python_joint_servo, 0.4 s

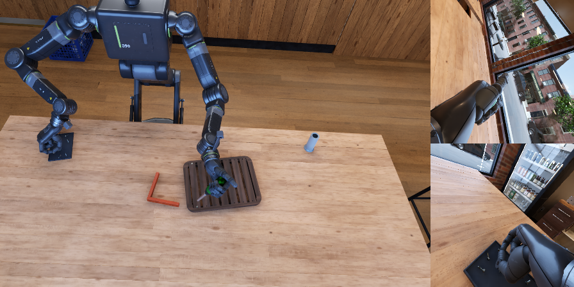R joints 44 58 -70 112 14 -86 119, 462 -337 779, 23 3 -97, 55 -83 11, 0, tips 19 40 106, 19 53 107, 6 45 63, -10 43 56, -22 42 51. L joints 43 27 -22 66 149 21 -6, 750 361 1007, 90 -38 21, -43 -86 28, 0, tips 66 -94 79, 21 -39 74, 5 -36 72, -11 -31 67, -28 -40 74. Torso joints 285. Base. Camera 1212 330 1881, -61 3 -79, -2 100 6
right.servo_j([0.763, 1.004, -1.220, 1.955, 0.242, -1.504, 2.081])
right.gripper.move(0.000)
right.move_thumb(0.019, 0.040, 0.106)
right.move_index(0.019, 0.053, 0.107)
right.move_middle(0.006, 0.045, 0.063)
right.move_ring(-0.010, 0.043, 0.056)
right.move_little(-0.022, 0.042, 0.051)
left.servo_j([0.752, 0.468, -0.377, 1.155, 2.609, 0.369, -0.110])
left.gripper.move(0.000)
left.move_thumb(0.066, -0.094, 0.079)
left.move_index(0.021, -0.039, 0.074)
left.move_middle(0.005, -0.036, 0.072)
left.move_ring(-0.011, -0.031, 0.067)
left.move_little(-0.028, -0.040, 0.074)
torso.move(0.285)
base.move(0.000, 0.000, 0.000)

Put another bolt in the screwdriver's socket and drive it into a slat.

right.servo_j([0.804, 1.100, -1.144, 2.066, 0.380, -1.448, 1.998])
right.move_thumb(0.020, 0.045, 0.103)
right.move_index(0.020, 0.048, 0.105)
right.move_middle(0.007, 0.044, 0.063)
right.move_little(-0.021, 0.042, 0.051)
left.servo_j([0.654, 0.558, -0.433, 1.407, 2.664, 0.337, -0.080])
left.move_thumb(0.064, -0.095, 0.079)
left.move_index(0.022, -0.041, 0.069)
left.move_middle(0.005, -0.039, 0.066)
left.move_ring(-0.011, -0.033, 0.062)
left.move_little(-0.028, -0.040, 0.071)
